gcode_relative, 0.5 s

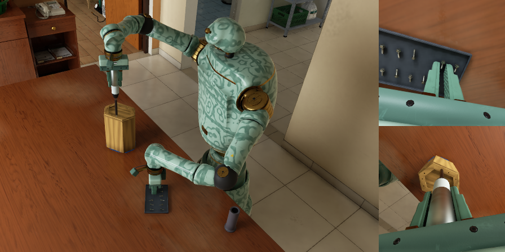R 547 -120 373, 0 0 -100, 98 -17 0, 31. L 478 188 15, 0 0 -100, -31 -95 0, 9. Base. Camera 835 1080 1133, -38 -69 -62, -90 42 9

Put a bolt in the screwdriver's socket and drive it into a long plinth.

T1 G91 G1 X0.4 Y0.3 Z-3.3 A0.2 B0.4 C0.0 S0.0
T2 G91 G1 X0.0 Y0.0 Z0.0 A0.0 B0.0 C0.0 S9.7
